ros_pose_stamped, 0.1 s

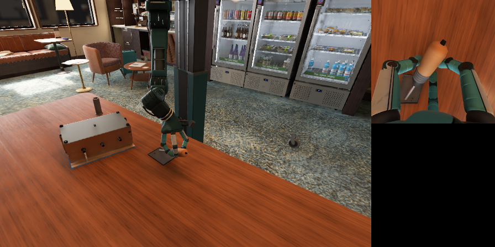R 280 470 93, 10 40 -91, 99 4 13, 30, tips 0 -34 152, 15 9 149, -16 9 149. Base. Camera 618 1034 616, -49 -71 -50, -83 56 1
pose: {position: {x: 0.2803, y: 0.4704, z: 0.0931}, orientation: {x: -0.670, y: -0.712, z: -0.184, w: 0.102}}
gripper: {position: 0.0299}
thumb: {thumb_x: 0.0000, thumb_y: -0.0337, thumb_z: 0.1522}
index: {index_x: 0.0153, index_y: 0.0089, index_z: 0.1489}
middle: {middle_x: -0.0159, middle_y: 0.0092, middle_z: 0.1488}
base: {forward: 0.0000, left: 0.0000, turn_left: 0.000}

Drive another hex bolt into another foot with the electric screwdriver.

pose: {position: {x: 0.2802, y: 0.4701, z: 0.0942}, orientation: {x: -0.670, y: -0.712, z: -0.184, w: 0.102}}
gripper: {position: 0.0144}
thumb: {thumb_x: 0.0000, thumb_y: -0.0112, thumb_z: 0.1432}
index: {index_x: 0.0143, index_y: 0.0039, index_z: 0.1479}
middle: {middle_x: -0.0128, middle_y: -0.0009, middle_z: 0.1448}
base: {forward: -0.0001, left: 0.0000, turn_left: 0.000}
